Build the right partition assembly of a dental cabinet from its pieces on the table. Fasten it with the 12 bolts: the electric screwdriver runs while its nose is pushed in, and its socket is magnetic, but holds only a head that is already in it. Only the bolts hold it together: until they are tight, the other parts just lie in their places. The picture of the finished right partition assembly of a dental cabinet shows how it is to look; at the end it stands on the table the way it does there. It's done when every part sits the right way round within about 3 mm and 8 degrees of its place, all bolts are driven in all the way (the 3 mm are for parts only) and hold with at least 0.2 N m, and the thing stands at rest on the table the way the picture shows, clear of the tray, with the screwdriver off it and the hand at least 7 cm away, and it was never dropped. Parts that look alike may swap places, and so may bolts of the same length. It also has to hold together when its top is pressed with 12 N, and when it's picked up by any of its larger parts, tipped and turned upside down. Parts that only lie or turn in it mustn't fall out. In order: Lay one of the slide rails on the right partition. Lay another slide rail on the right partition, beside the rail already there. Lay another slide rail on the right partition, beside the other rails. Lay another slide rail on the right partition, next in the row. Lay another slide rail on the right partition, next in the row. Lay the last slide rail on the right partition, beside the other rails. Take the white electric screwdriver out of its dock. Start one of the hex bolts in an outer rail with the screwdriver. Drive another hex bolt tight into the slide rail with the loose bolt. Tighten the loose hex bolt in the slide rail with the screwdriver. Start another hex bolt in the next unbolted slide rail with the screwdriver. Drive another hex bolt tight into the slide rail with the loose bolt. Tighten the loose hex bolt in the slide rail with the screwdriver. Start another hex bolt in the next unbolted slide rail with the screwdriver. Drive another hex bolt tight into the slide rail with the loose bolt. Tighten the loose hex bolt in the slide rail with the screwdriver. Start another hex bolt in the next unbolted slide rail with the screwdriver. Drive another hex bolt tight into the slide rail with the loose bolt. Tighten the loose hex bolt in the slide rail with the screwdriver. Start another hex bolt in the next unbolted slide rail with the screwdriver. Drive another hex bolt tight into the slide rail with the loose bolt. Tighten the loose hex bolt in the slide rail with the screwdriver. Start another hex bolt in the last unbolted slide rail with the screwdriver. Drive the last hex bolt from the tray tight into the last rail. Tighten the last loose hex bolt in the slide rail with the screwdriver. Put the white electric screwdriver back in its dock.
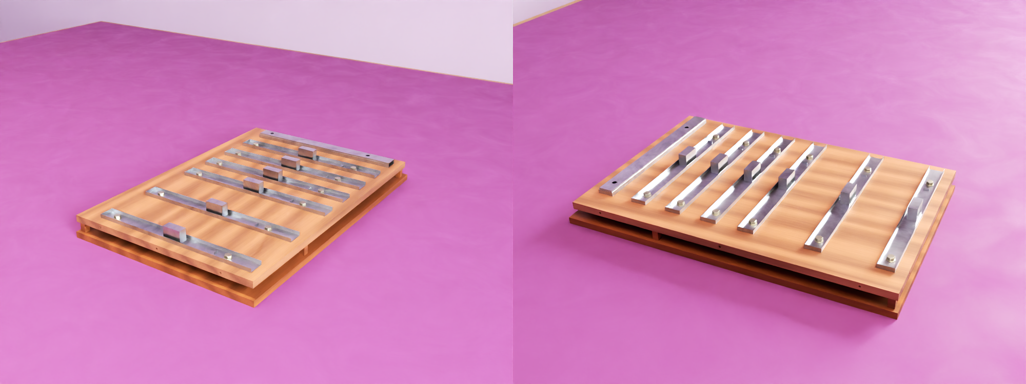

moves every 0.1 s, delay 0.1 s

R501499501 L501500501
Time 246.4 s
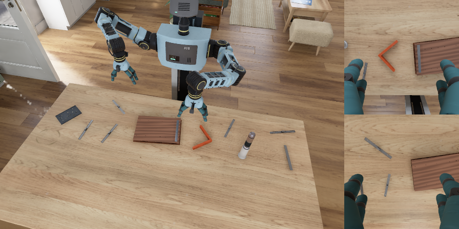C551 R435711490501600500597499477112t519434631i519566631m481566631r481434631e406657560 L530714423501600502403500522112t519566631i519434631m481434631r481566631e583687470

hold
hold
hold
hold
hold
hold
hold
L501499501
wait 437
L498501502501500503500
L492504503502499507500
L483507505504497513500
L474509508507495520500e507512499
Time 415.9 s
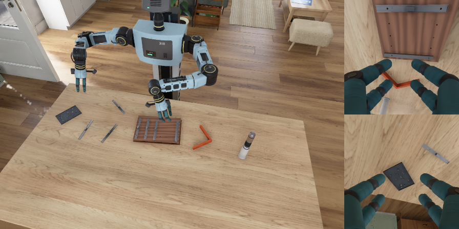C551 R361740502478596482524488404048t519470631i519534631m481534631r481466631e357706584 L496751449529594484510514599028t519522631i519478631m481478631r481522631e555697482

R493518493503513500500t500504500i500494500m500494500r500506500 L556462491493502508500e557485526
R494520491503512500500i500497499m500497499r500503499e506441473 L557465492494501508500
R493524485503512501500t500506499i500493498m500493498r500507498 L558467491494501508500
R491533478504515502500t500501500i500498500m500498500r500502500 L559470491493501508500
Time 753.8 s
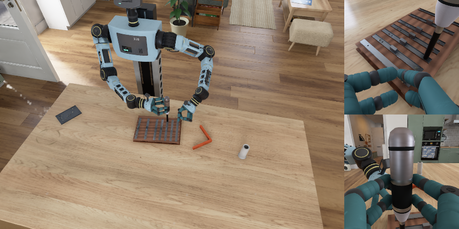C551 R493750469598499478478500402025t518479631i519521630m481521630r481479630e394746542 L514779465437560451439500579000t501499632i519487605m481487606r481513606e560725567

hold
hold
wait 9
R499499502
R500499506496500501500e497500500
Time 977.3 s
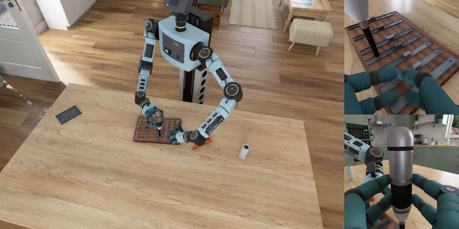C551 R482748440554502416416501446026t518479630i519521631m481521631r481479631e456749563 L501779440440560553566500575000t501499632i519487605m481487606r481513606e583707456

hold
hold
hold
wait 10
Re496497498
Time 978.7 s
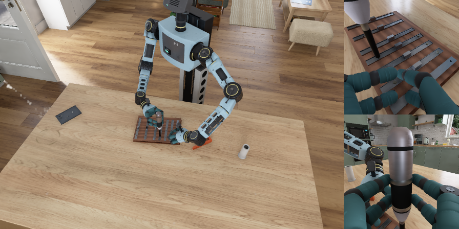C551 R483749440554502416416501446026t518479630i519521631m481521631r481479631e457749563 L501779440440560553566500575000t501499632i519487605m481487606r481513606e583707456

R500499501
hold
Ri499468484
Ri499468484m499467483e496498498
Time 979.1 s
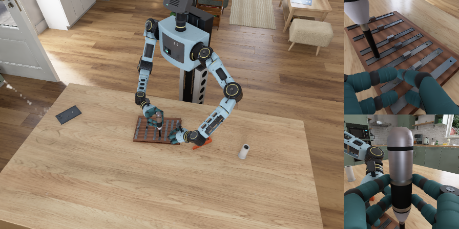C551 R482749440554502416416501446026t518479630i519521631m481521631r481479631e456749563 L501779440440560553566500575000t501499632i519487605m481487606r481513606e583707456

Ri499468484m499467483
R500499502i499468484m499467483
R500500502i499468484m499467483
Ri499468484m499467483
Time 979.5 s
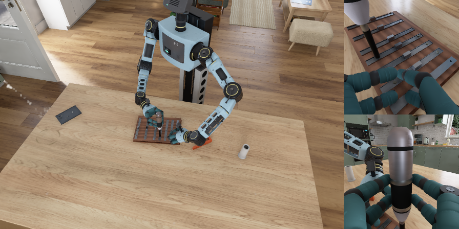C551 R483749440554502416416501446026t518479630i519521631m481521631r481479631e455749563 L501779440440560553566500575000t501499632i519487605m481487606r481513606e583707456

Ri499468484m499467483
Ri499468484m499467483
Ri499468484m499467483r499532483
Ri499468484m499467483r499532483
Ri499468484m499467483
Ri499468484m499467483
Ri499468484m499467483
Ri499468484m499467483r499532484
Ri499468484m499467483r499532484
Ri499468484m499467483r499532484
R500499502i499468484m499467483
Ri499468484m499467483r499532484
R500500502i499468484m499467483r499532484
R500501502i499468484m499467483
Ri499468484m499467483r499532484
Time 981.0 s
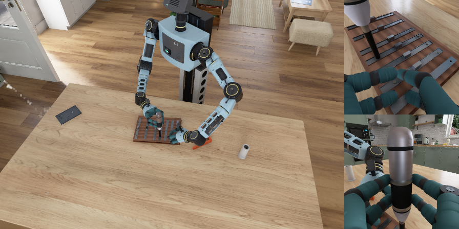C551 R483750440554501416416501446026t518479630i519521631m481521631r481479631e455749563 L501779440440560553566500575000t501499632i519487605m481487606r481513606e583707456

R500502502i499468484m499467483r499532484
R500503501i499468484m499467483r499532484
R500503501i499468484m499467483r499532484
R500503501i499468484m499467483r499532484
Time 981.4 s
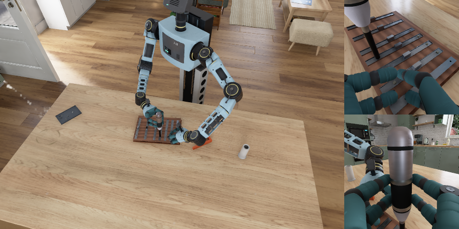C551 R483750440554501416416500446026t518479630i519521631m481521631r481479631e455749563 L501779440440560553566500575000t501499632i519487605m481487606r481513606e583707456

Ri499468484m499467483r499532484
Ri499468484m499467483r499532484
Ri499468484m499467483r499532484
Ri499468484m499467483r499532484
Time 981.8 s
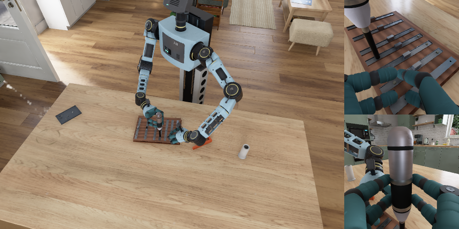C551 R483750440554501416416500446026t518479630i519521631m481521631r481479631e455749563 L501779440440560553566500575000t501499632i519487605m481487606r481513606e583707456

Ri499468484m499467483r499532484
Ri499468484m499467483r499532484
Ri499468484m499467483r499532484
Ri499468484m499467483r499532484
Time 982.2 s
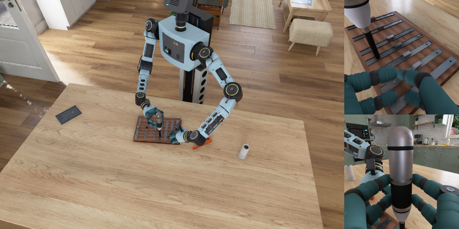C551 R483750440554501416416500446026t518479630i519521631m481521631r481479631e455749563 L501779440440560553566500575000t501499632i519487605m481487606r481513606e583707456

Ri499468484m499467483r499532484
Ri499468484m499467483r499532484
Ri499468484m499467483r499532484
Ri499468484m499467483r499532484
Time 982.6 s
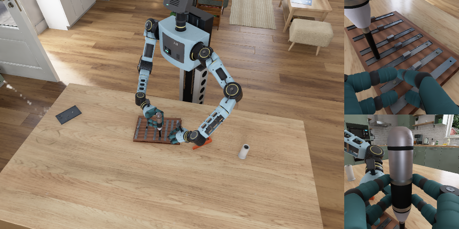C551 R483750440554501416416500446026t518479630i519521631m481521631r481479631e455749563 L501779440440560553566500575000t501499632i519487605m481487606r481513606e583707456

Ri499468484m499467483r499532484
Ri499468484m499467483r499532484
Ri499468484m499467483r499532484
R500500502i499468484m499467483r499532484
R500499502i499468484m499467483r499532484
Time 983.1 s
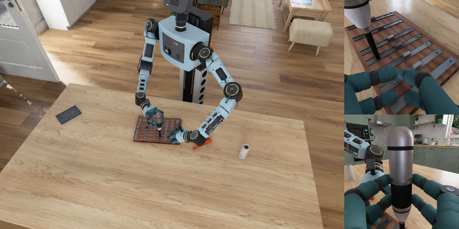C551 R483750440554501416416500446026t518479630i519521631m481521631r481479631e455749563 L501779440440560553566500575000t501499632i519487605m481487606r481513606e583707456

R500497501i499468484m499467483r499532484
Ri499468484m499467483r499532484
Ri499468484m499467483r499532484
Ri499468484m499467483r499532484
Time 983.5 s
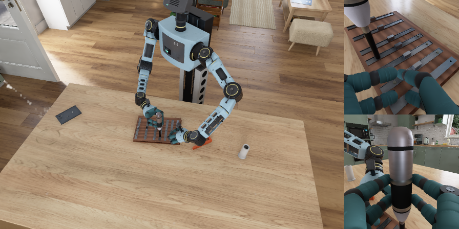C551 R483750440554502416416501446026t518479630i519521631m481521631r481479631e455749563 L501779440440560553566500575000t501499632i519487605m481487606r481513606e583707456

Ri499468484m499467483r499532484
Ri499468484m499467483r499532484
Ri499468484m499467483r499532484
Ri499468484m499467483r499532484
Ri499468484m499467483r499532484
Ri499468484m499467483r499532484
Ri499468484m499467483r499532484
Ri499468484m499467483r499532484
R500499502i499468484m499467483r499532484
R500500502i499468484m499467483r499532484
R500502502i499468484m499467483r499532484
Ri499468484m499467483r499532484
R500503502i499468484m499467483r499532484
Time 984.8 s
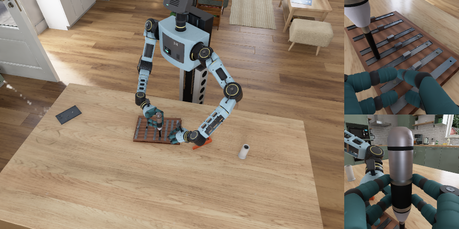C551 R483750440554501416416501446026t518479630i519521631m481521631r481479631e455749563 L501779440440560553566500575000t501499632i519487605m481487606r481513606e583707456

R500503501i499468484m499467483r499532484
R500503501i499468484m499467483r499532484
R500503501i499468484m499467483r499532484
R500503502i499468484m499467483r499532484
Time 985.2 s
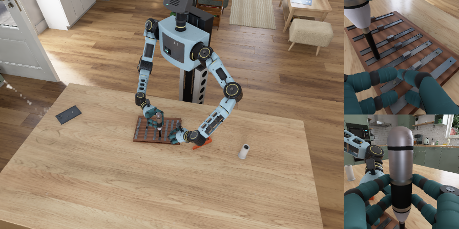C551 R483750440554501416416500446026t518479630i519521631m481521631r481479631e456749563 L501779440440560553566500575000t501499632i519487605m481487606r481513606e583707456

R500503502i499468484m499467483r499532484
Ri499468484m499467483r499532484
R500503501i499468484m499467483r499532484
R500504501i499468484m499467483r499532484
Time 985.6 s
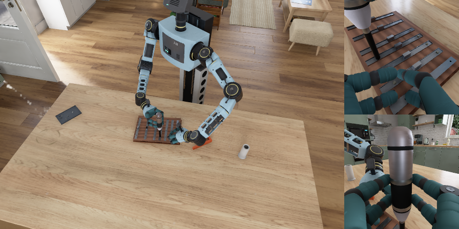C551 R483751440554501416416500446026t518479630i519521631m481521631r481479631e456749563 L501779440440560553566500575000t501499632i519487605m481487606r481513606e583707456

Ri499468484m499467483r499532484
Ri499468484m499467483r499532484
Ri499468484m499467483r499532484
Ri499468484m499467483r499532484
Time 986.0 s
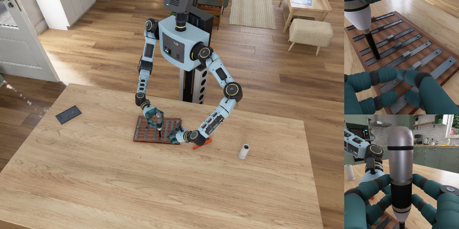C551 R483751440554501416416501446026t518479630i519521631m481521631r481479631e456749563 L501779440440560553566500575000t501499632i519487605m481487606r481513606e583707456

R500503502i499468484m499467483r499532484
R500504502i499468484m499467483r499532484
Ri499468484m499467483r499532484
R500503501i499468484m499467483r499532484
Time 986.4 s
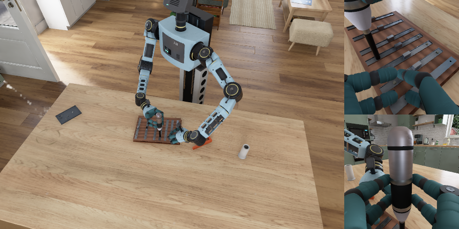C551 R483751440554501416416500446026t518479630i519521631m481521631r481479631e456749563 L501779440440560553566500575000t501499632i519487605m481487606r481513606e583707456

R500503501i499468484m499467483r499532484
Ri499468484m499467483r499532484
Ri499468484m499467483r499532484
R500504502i499468484m499467483r499532484
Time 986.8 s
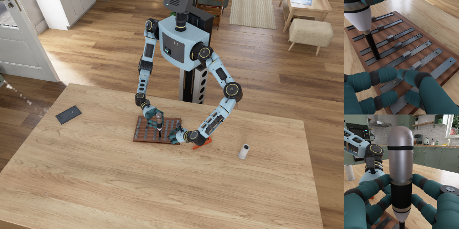C551 R483751440554501416416501446026t518479630i519521631m481521631r481479631e456749563 L501779440440560553566500575000t501499632i519487605m481487606r481513606e583707456

Ri499467483m499466482r499531484
R500503501i499466483m499465482r499531485
R500503501i499467483m499465482r499531485
Ri499467483m499466482r499531484
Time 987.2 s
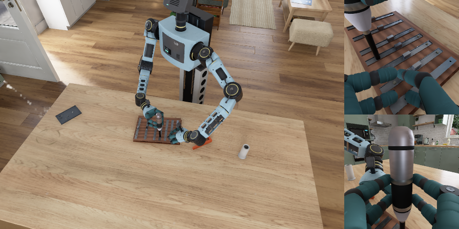C551 R483751440554501416416500446026t518479630i519521631m481521631r481480630e456749563 L501779440440560553566500575000t501499632i519487605m481487606r481513606e583707456

Ri499467483m499466482r499532484
Ri499467483m499466482r499532484
Ri499467483m499466482r499532484
Ri499467483m499466482r499532484
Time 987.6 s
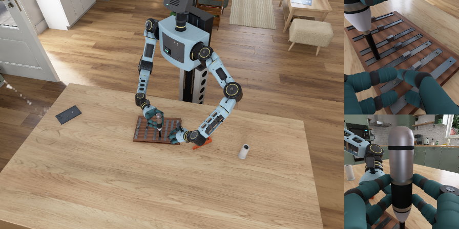C551 R483751440554501416416500446026t518479630i519521631m481521631r481479630e456749563 L501779440440560553566500575000t501499632i519487605m481487606r481513606e583707456

Ri499467483m499466482r499532484
Ri499467483m499466482r499532484
Ri499467483m499466482r499532484
Ri499467483m499466482r499532484
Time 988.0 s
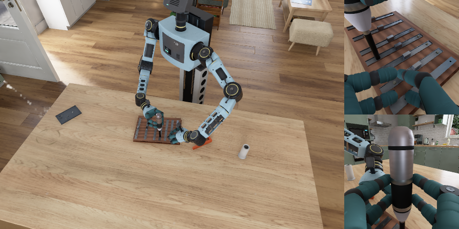C551 R483751440554501416416501446026t518479630i519521631m481521631r481479630e456749563 L501779440440560553566500575000t501499632i519487605m481487606r481513606e583707456

Ri499467483m499466482r499532484
Ri499467483m499466482r499532484
R500502502i499467483m499466482r499532484
R500500502i499467483m499466483r499532485
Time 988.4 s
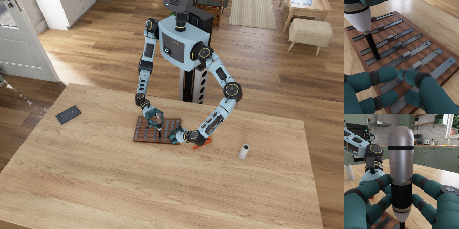C551 R483751440554501416416501446026t518479630i519521631m481521631r481479630e456749563 L501779440440560553566500575000t501499632i519487605m481487606r481513606e583707456

R502499503499500502500i499467483m499466483r499531485
R506498506497500505500i499467483m499466482r499532484
R510499509494500508500i499467483m499466482r499532484
R514501512491500511500i499467483m499466482r499532484
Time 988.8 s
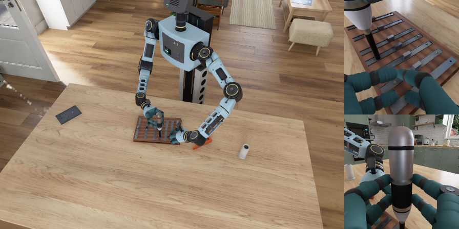C551 R483751441554501416416498446026t518479630i519521631m481521631r481479631e456749563 L501779440440560553566500575000t501499632i519487605m481487606r481513606e583707456

R516503514490500513500i499467483m499466482r499532484
R517504515489500514500t501519493i499467483m499466482r499532484
R517505515489500514500i499467483m499466482r499532484e503508512
R517506514489500514500i499467483m499466482r499532484
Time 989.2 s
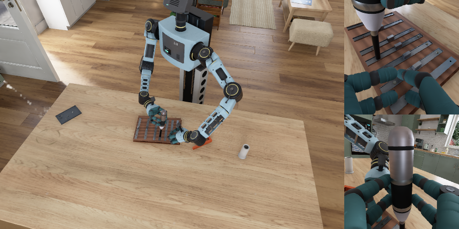C551 R488751444554499416417481447026t519479630i519521631m481521631r481479631e458752567 L501779440440560553566500575000t501499632i519487605m481487606r481513606e583707456

R515506513490500513500i499467483m499466482r499532484
R514505513491500511500i499467483m499466482r499532484
R510501510493500508500i499467483m499466482r499532484
R507494507i499467483m499466482r499532484
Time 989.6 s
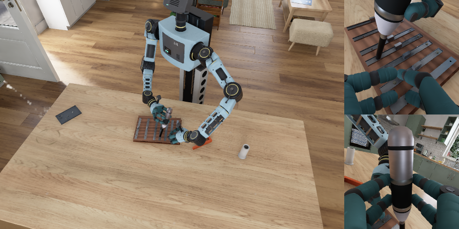C551 R493753449554498416421463451026t519479630i519521631m481521631r481479631e459755571 L501779440440559553566500575000t501499632i519487605m481487606r481513606e583707456

R506487506i499468483m499466482r499532484
R505481506i499467483m499466482r499532484
R504484506500499500500i499467483m499466482r499532484
R502489504i499468483m499467482r499532484
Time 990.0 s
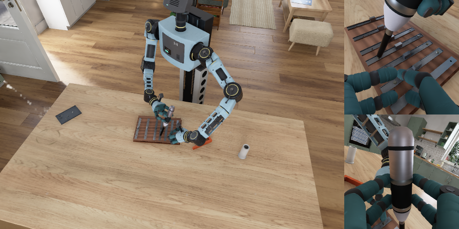C551 R496750450554497416423458452026t519479630i519521631m481521631r481479631e459755573 L501779439440559553566500575000t501499632i519487605m481487606r481513606e583707456

Ri499468483r499532484
Rr499532484
Ri499468483m499467483r499532484
hold
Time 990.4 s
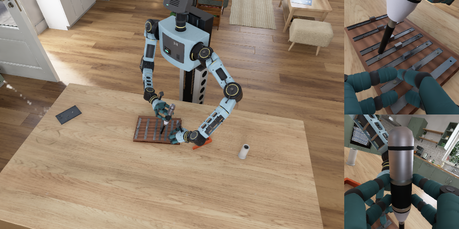C551 R496748451554497416423458451026t519479630i519521631m481520631r481479631e457755573 L501779440440560553566500575000t501499632i519487605m481487606r481513606e583707456

hold
hold
Rt499520492
hold
hold
Rt500520492i500468484
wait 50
Rm500468484
hold
hold
hold
Rt500521492
hold
hold
hold
hold
hold
hold
hold
hold
hold
hold
hold
Ri500469484
hold
hold
hold
hold
hold
hold
hold
hold
R499496502 L500495501
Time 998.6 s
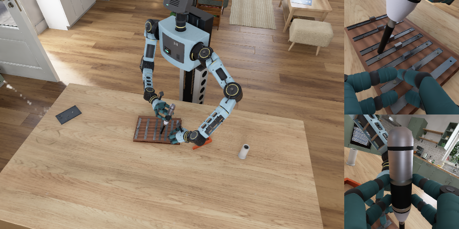C551 R496748451554497416423458451026t518479630i519520630m481521631r481479631e457755573 L501779440440560553566500575000t501499632i519487605m481487606r481513606e583707456

R498492503501499499500 L500490502
R494488509504497496500 L500487506
R490486516508494492500e477496504 L501488513
R486486526511491488500 L502490528
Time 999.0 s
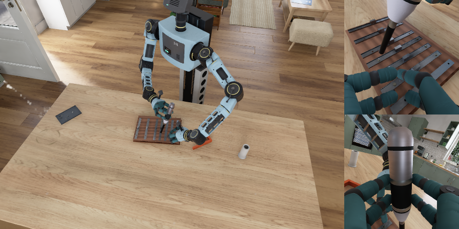C551 R495746452556498417423462449026t518479630i519520630m481521631r481479631e456755573 L501776440440560553566500575000t501499632i519487605m481487606r481513606e584706457

R483486535514488486500 L503491544500501501500
R482488541515487485500 L504493556
R481489541515487485500 L506494563
R483492533513488486500 L506495558
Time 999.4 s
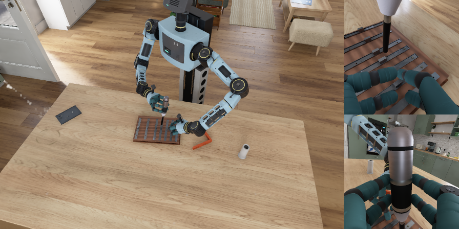C551 R489742463566501425426483435026t518479630i519520630m481521631r481479631e446754579 L502774454440560553566501575000t501499632i519487605m481487606r481513606e591702460

R486495522511490488500 L505496549
R491497512507493492500 L503497533
R495498505504496496500
hold
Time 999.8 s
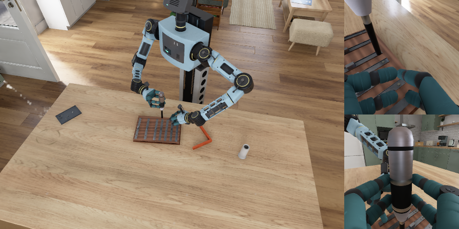C551 R485740470573501432432500427026t518479630i519520630m481521631r481479631e441754583 L503773469440559553566501575000t501499632i519487605m481487606r481513606e597698464

L500499503500500500500
hold
hold
R500499502
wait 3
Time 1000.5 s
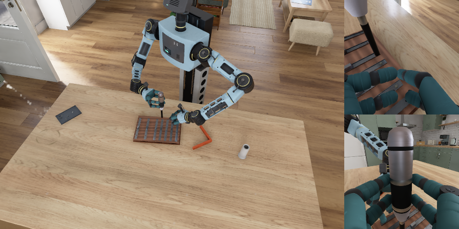C551 R485740470574501433433501426026t518479630i519520631m481521631r481479631e441753582 L503773470440559553566500575000t501499632i519487605m481487606r481513606e597698464

hold
hold
hold
Rt500521491
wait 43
R500502502
R500510501
R501515501
R501516501
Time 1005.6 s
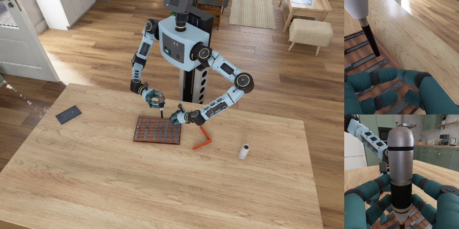C551 R485742470574501433433501426026t518479630i519520631m481521631r481479631e442754583 L503773470440559553566500575000t501499632i519487605m481487606r481513606e597698464

R501513502
R500508502
R500505502
R500503501
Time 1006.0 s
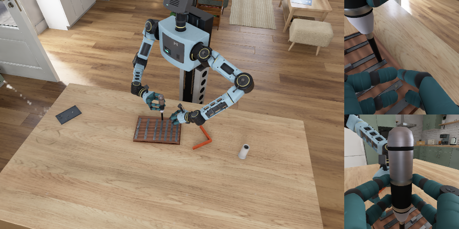C551 R485747470574501433433501426026t518479630i519520631m481521631r481479631e444755583 L503773470440559553566500575000t501499632i519487605m481487606r481513606e597698464

R500502501
R500501501
R500501501
hold
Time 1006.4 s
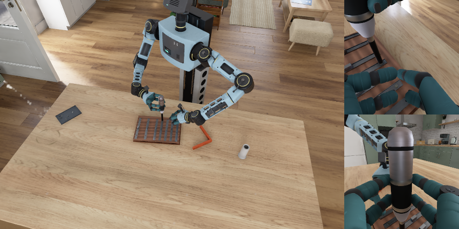C551 R485748470574501433433501426026t518479630i519520631m481521631r481479631e444755583 L503773470440559553566500575000t501499632i519487605m481487606r481513606e597698464

hold
hold
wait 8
R500500502
R500502502
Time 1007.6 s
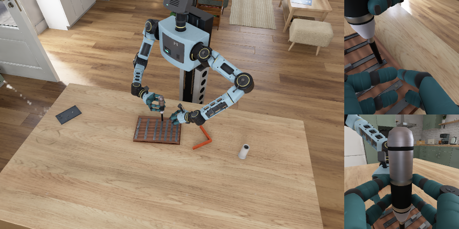C551 R485748470574501433433501426026t518479630i519520631m481521631r481479631e444755583 L503773470440559553566500575000t501499632i519487605m481487606r481513606e597698464

hold
R500502502
R500502501
R500502501
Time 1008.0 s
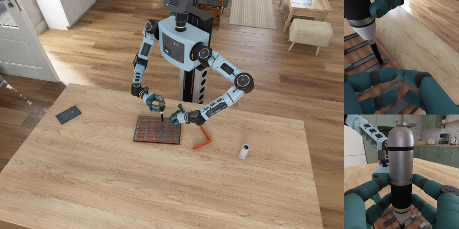C551 R485749470574501433433501426026t518479630i519520630m481521631r481479631e444755583 L503773470440559553566500575000t501499632i519487605m481487606r481513606e597698464

hold
R501501502
R501502502
R500503502
